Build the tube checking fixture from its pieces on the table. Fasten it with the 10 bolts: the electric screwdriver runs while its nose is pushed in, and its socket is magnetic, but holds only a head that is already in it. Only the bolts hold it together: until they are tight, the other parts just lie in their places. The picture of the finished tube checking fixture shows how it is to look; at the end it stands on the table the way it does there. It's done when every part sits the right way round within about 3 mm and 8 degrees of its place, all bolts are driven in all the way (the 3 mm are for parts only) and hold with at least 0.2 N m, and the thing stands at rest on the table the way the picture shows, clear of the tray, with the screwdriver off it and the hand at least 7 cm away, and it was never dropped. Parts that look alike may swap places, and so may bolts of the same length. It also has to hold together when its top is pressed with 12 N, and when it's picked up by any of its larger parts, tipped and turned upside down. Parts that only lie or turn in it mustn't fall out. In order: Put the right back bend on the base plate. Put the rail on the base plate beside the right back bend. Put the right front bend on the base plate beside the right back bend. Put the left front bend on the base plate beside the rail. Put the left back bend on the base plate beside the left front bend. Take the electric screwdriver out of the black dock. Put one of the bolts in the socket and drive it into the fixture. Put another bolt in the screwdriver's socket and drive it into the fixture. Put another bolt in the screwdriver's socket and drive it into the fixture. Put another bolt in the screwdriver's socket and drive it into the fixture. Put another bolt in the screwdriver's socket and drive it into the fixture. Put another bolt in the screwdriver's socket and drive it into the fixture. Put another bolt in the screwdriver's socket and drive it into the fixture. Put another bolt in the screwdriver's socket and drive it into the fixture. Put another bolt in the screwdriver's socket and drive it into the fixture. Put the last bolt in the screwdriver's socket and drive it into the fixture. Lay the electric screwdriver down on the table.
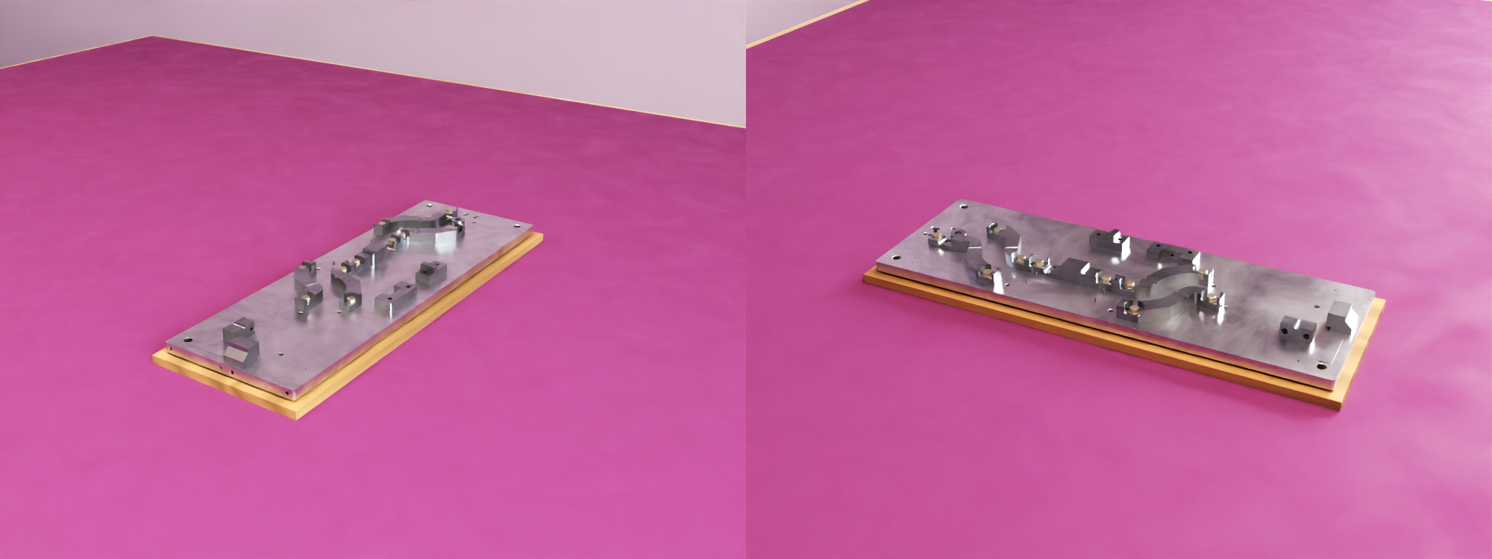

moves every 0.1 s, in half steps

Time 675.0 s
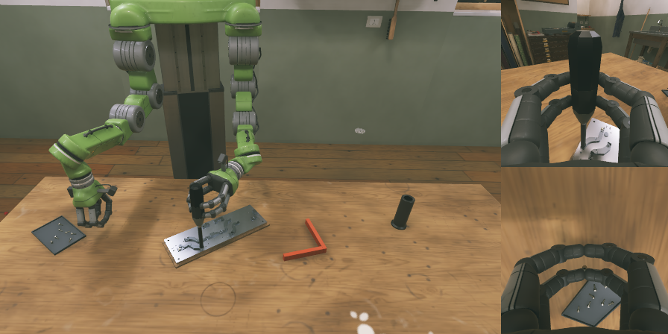C533 R385669426508600499492500400000t518494630i518506630m482507631r482493631e391616505 L465634410448513416415501553027t519521646i518478646m482478645r482521646e493636540

R539498496499536497500
R538500498499536497500 L498510504
R538502498499534497500
R534504498499532497500 L499510502
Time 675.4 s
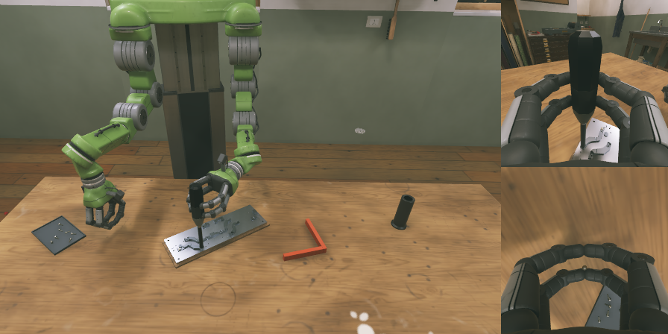C533 R393669426509600496466500406000t518494630i518506630m482507631r482493631e394615506 L465634410448513416415502553027t519521646i518478646m482478646r482521646e493636540

R529512498499528497500
R525518498499524497500e507514503
R522524499499518497500
R516526499500512500500
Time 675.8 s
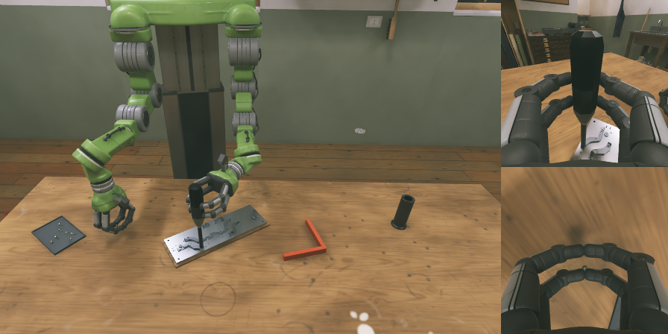C533 R398674425510599495451500413000t518494630i518506630m482506631r482493631e395617507 L465635410448513416415501553027t519522647i518479645m482480644r482523647e493637540

R509524500500508500500 Li500542476m500541477r500457475
R504522502 Lm500540478
R502518501
R500514500 Lt499468484
